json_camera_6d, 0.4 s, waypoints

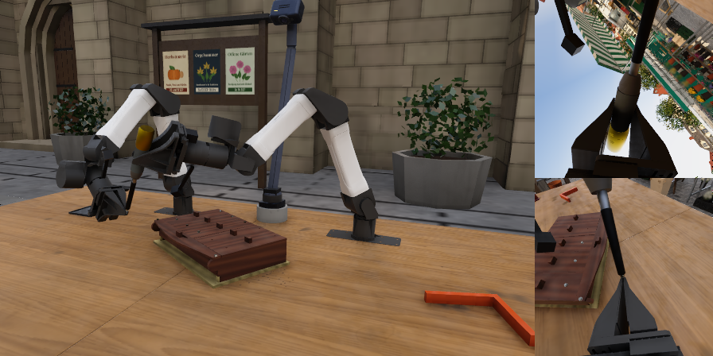R -350 80 942, 58 66 -49, -69 8 -72, 2. L -291 -44 862, -89 -16 -43, 28 56 -78, 29. Camera 368, 1 -98 -19
{"right": {"position": [-0.350, 0.080, 0.942], "rotation": [0.432, -0.750, -0.501, -0.693, 0.079, -0.716], "gripper": 0.002}, "left": {"position": [-0.291, -0.044, 0.862], "rotation": [-0.369, 0.811, 0.455, 0.275, 0.563, -0.780], "gripper": 0.029}}

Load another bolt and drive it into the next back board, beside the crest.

{"right": {"position": [-0.349, 0.079, 0.941], "rotation": [0.425, -0.758, -0.495, -0.692, 0.080, -0.717], "gripper": 0.000}, "left": {"position": [-0.291, -0.044, 0.862], "rotation": [-0.367, 0.812, 0.455, 0.276, 0.562, -0.780], "gripper": 0.024}}
